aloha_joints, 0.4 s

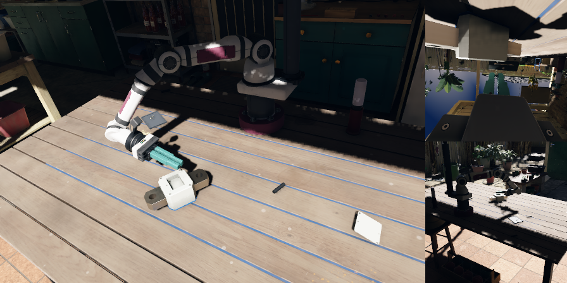R joints 36 76 60 6 130 -12, 412 -66 95, -2 97 -23, -100 -1 1, 6. Camera 872 454 650, -63 -51 -59, -54 83 -14
[0.630, 1.328, 1.050, 0.103, 2.271, -0.213, 0.08]

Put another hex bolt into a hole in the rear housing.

[0.624, 1.364, 1.032, 0.130, 2.268, -0.217, 0.04]
